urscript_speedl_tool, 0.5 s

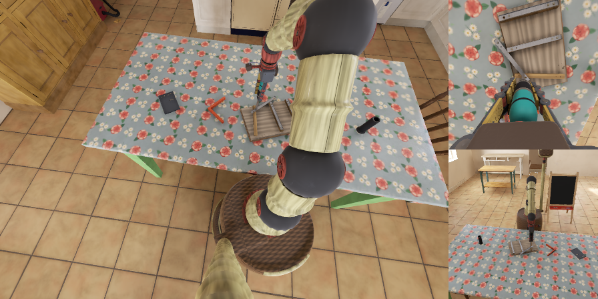R 183 699 618, 0 100 0, 4 0 -100, 34. Base. Camera 1623, 0 91 40, 100 0 0

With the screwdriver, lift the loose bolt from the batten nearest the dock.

speedl(in_tool([0.000, 0.000, 0.000, 0.00, 0.00, 0.00]), a=5)
rq_move(255)
set_base([0.000, 0.000, 0.000])
